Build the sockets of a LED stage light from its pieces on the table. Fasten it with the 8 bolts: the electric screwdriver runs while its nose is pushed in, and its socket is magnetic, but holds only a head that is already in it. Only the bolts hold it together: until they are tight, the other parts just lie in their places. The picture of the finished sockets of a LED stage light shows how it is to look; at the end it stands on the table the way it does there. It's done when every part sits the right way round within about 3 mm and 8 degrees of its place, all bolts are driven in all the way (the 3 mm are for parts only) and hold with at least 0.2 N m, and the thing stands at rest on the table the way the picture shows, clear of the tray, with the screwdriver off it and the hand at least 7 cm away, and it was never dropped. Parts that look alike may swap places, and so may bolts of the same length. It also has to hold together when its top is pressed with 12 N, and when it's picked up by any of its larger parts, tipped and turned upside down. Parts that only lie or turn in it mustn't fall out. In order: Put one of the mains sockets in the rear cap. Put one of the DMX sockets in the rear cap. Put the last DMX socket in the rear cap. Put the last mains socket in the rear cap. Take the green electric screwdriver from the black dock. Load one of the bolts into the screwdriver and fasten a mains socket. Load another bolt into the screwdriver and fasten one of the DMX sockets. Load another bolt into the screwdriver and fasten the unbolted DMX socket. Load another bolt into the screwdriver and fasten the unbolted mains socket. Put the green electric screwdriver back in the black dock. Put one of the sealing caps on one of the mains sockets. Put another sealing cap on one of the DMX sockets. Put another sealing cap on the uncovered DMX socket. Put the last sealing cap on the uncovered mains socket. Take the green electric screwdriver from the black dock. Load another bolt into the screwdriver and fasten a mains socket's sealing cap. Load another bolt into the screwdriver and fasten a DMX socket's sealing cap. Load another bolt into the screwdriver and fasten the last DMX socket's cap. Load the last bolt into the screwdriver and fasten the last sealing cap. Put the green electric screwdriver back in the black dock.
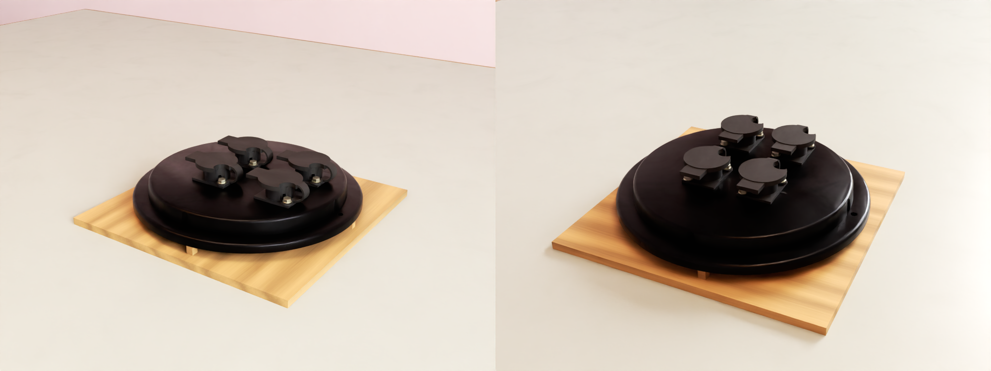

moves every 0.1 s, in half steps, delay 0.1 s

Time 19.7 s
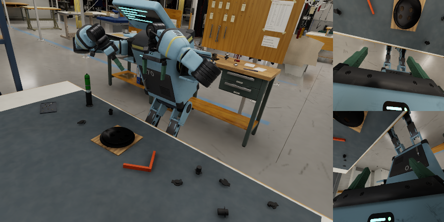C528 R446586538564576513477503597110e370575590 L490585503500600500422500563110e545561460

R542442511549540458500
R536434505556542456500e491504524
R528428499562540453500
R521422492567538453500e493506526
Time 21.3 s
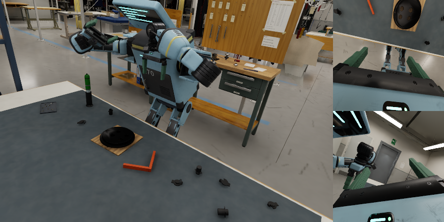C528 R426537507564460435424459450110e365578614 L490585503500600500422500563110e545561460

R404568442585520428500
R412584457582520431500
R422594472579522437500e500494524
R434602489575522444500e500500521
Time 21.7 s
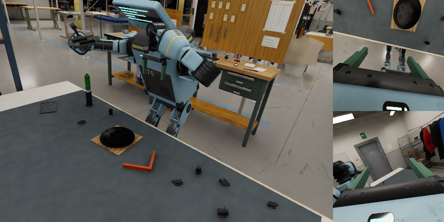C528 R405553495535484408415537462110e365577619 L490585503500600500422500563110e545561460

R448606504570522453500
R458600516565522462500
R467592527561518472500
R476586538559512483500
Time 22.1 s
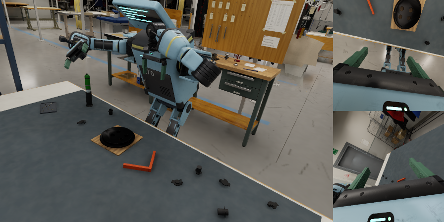C528 R395576497521525405432573505110e365577623 L490585503500600500422500563110e545561460

R481576545555508493500
R485566549550504502500
R488556551546498509500
R488546554543494515500
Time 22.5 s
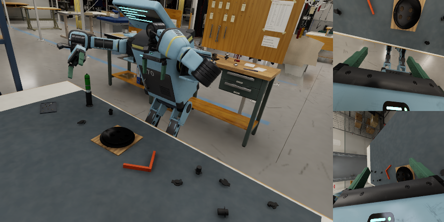C528 R391592507517559422436567537110e365574624 L490585503500600500422500563110e545561460

R487536556540488518500
R487526556536484520500
R485520554533482520500
R487514553532480521500
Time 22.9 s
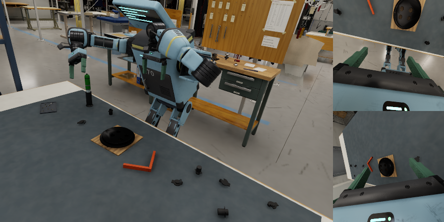C528 R388599520514581444424545547110e365570625 L490585503500600500422500563110e545561460

R487508553531476520500
R487504550529476519500
R485500549528478517500
R487496547525478514500
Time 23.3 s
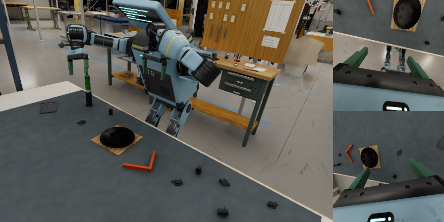C528 R385601531509594466411523540110e365567624 L490585503500600500422500563110e545561460

R489496544522480512500
R489494542520482510500
R490492537522482509500
R492492533520484508500
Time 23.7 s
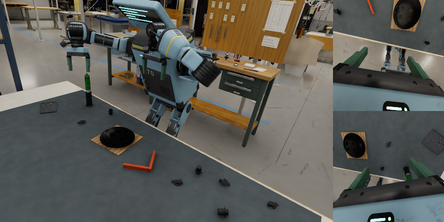C528 R382600541504598483405509529110e365565624 L490585503500600500422500563110e545561460

R494492530516486506500
R494492527514488505500
R494492524513490504500
R495494517509492502500
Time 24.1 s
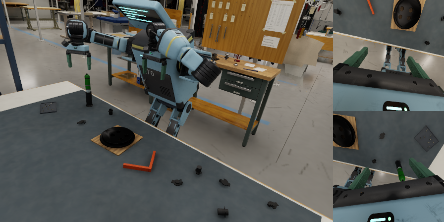C528 R381598548501600495402502519110e366564623 L490585503500600500422500563110e545561460

R496496513507494501500
R498496509504496501500
R500498506504498501500
hold
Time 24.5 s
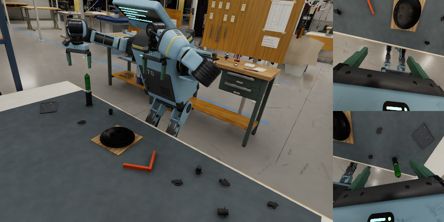C528 R380597550500600500401500515110e366563623 L490585503500600500422500563110e545561460

R500500500500500500500
hold
hold
hold
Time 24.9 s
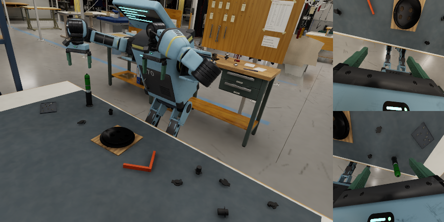C528 R380597550500600500401500515110e366563623 L490585503500600500422500563110e545561460

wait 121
B500501500
B500504500
B500508500
B500512500
B500516500
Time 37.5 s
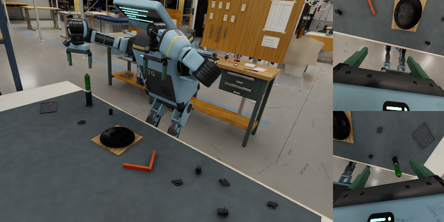C528 R382597549500600500401500515110e368563621 L492585501501600500422501563110e548561458

R501500499 B500519500
B500522500
B500524500
B500527500
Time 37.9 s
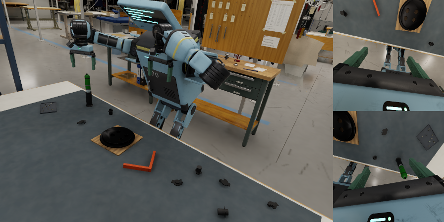C528 R390597543500600500401500515110e376563615 L499585495500600500422501563110e555561452

B500530500
B501532500
B501534500
B500535501
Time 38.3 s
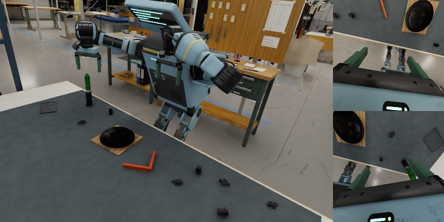C528 R401597534500600500401500515110e386563606 L510585486500600500422500563110e566561443

B500536501
L501500501 B500537500
B500538500
B500538500
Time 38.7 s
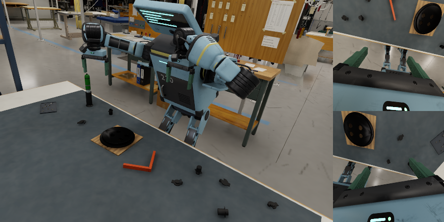C528 R414597523500600500401500515110e399563596 L523585476500600500422500563110e579561433

B500538500
B500537500
B500536500
B501535500
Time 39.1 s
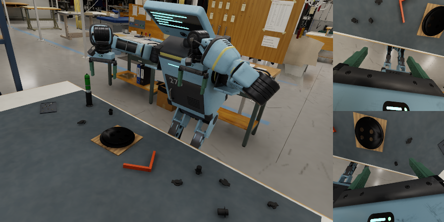C528 R427597513500600500401500515110e412563586 L537585465500600500422500563110e592561422

B501533500
B500531500
B500529500
B500527500
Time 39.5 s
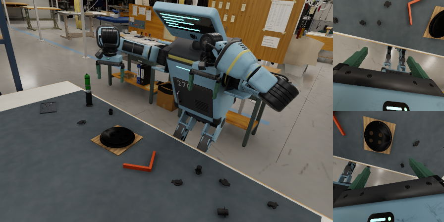C528 R438597504500600500401500515110e423563577 L547585456500600500422500563110e603561414

B500524500
B500521500
B500518500
B500515500
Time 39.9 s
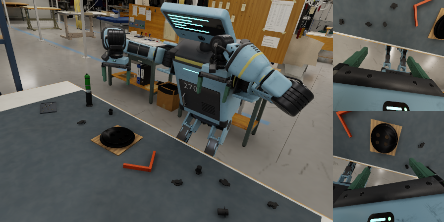C528 R445597498500600500401500515110e431563571 L555585450500600500422500563110e611561408

B500511500
B500508501
hold
hold
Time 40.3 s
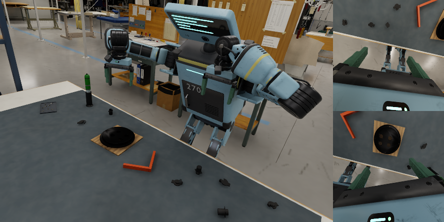C528 R448597495500600500401500514110e434563568 L558585448500600500422500562110e614561405

hold
hold
hold
hold
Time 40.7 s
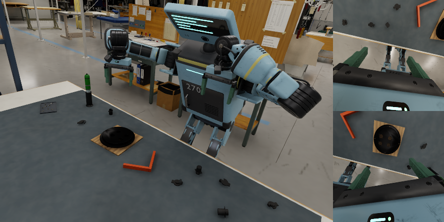C528 R448597496500600500401500514110e433563568 L558585448500600500422500562110e614561405

hold
hold
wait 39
L500504497500502500460
L499512489500504500460e513502501
